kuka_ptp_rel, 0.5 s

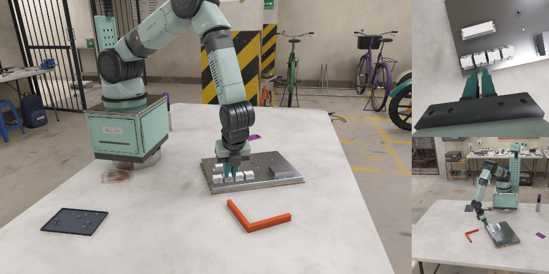R joints 16 55 -11 103 -146 -45 -166, 407 -152 833, -14 33 -93, 92 39 0, 12. Camera 550 -932 1271, -25 89 -37, 97 26 -2

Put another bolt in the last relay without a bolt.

PTP_REL {A1 -1.92, A2 -11.51, A3 -6.63, A4 9.34, A5 2.88, A6 3.83, A7 10.57}
GRIP(15.2)
